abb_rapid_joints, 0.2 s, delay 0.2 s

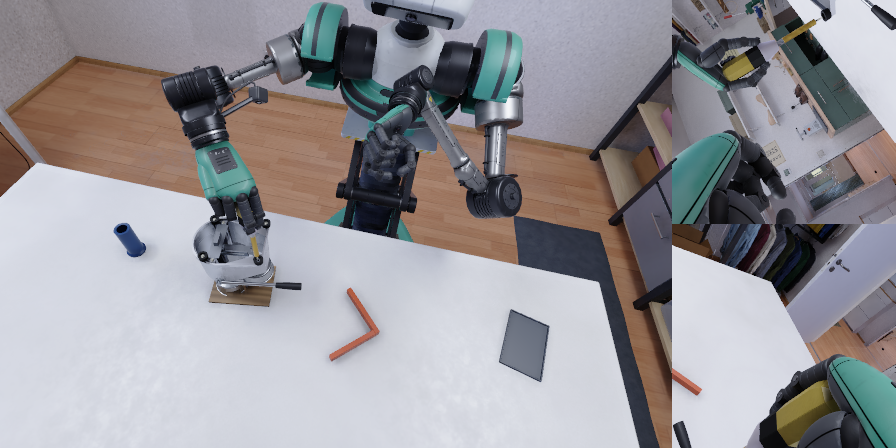R joints 77 52 -39 95 85 -79 -10, 574 -210 344, 13 9 -99, 70 69 15, 26, tips 15 23 124, 23 65 125, 6 64 125, -10 44 56, -22 42 51. L joints 61 14 -54 138 -10 -105 -36, 454 29 392, 85 49 -19, -50 87 3, 2, tips 17 -35 107, 18 -59 108, 7 -44 74, -10 -40 66, -21 -39 60. Torso joints 234. Base. Camera 925 -1 851, -60 -9 -80, -22 97 5
T_ROB_R: MoveAbsJ [76.8,51.6,-39.2,94.7,84.8,-78.8,-10.2], vmax, fine, tool0;
T_ROB_R: g_MoveTo 26.3;
T_ROB_R: Set_thumb [14.6,23.5,124.3];
T_ROB_R: Set_index [23.4,65.4,125.5];
T_ROB_R: Set_middle [5.5,64.1,125.2];
T_ROB_R: Set_ring [-9.8,43.6,55.6];
T_ROB_R: Set_little [-21.6,41.8,50.5];
T_ROB_L: MoveAbsJ [60.7,13.8,-53.9,138.3,-10.0,-105.0,-35.9], vmax, fine, tool0;
T_ROB_L: g_MoveTo 1.8;
T_ROB_L: Set_thumb [17.4,-34.7,106.7];
T_ROB_L: Set_index [18.1,-59.5,108.1];
T_ROB_L: Set_middle [6.6,-43.6,74.2];
T_ROB_L: Set_ring [-9.9,-40.0,66.2];
T_ROB_L: Set_little [-21.2,-38.7,59.8];
Set_torso [233.7];
Set_base [0.0,0.0,0.0];

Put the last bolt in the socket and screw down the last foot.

T_ROB_R: MoveAbsJ [76.9,51.7,-39.2,94.9,84.8,-78.9,-10.0], vmax, fine, tool0;
T_ROB_R: g_MoveTo 11.3;
T_ROB_R: Set_thumb [17.5,52.3,115.3];
T_ROB_R: Set_index [21.2,49.4,120.4];
T_ROB_R: Set_middle [5.3,53.2,121.2];
T_ROB_R: Set_ring [-9.8,43.7,55.5];
T_ROB_R: Set_little [-21.3,41.8,50.5];
T_ROB_L: MoveAbsJ [69.0,12.8,-44.3,139.0,0.8,-111.4,-40.2], vmax, fine, tool0;
T_ROB_L: g_MoveTo 1.4;
T_ROB_L: Set_thumb [17.3,-34.8,106.7];
T_ROB_L: Set_index [18.3,-58.7,108.0];
T_ROB_L: Set_middle [6.6,-43.7,74.4];
T_ROB_L: Set_little [-21.0,-38.6,59.8];
